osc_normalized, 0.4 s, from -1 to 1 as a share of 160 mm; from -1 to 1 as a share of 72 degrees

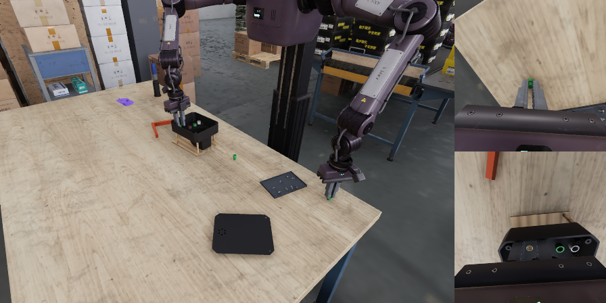R 465 -162 845, -2 8 -100, -99 -15 0, 19. L 265 503 785, -1 0 -100, 87 -49 -1, 7. Base. Camera 958 787 1394, -52 -65 -55, -78 63 1

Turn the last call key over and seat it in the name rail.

[-0.002, 0.021, 0.182, 0.014, -0.003, 0.000, 0.49, 0.026, -0.081, 0.177, -0.036, -0.001, 0.003, 1.00, 0.000, 0.000, 0.000]
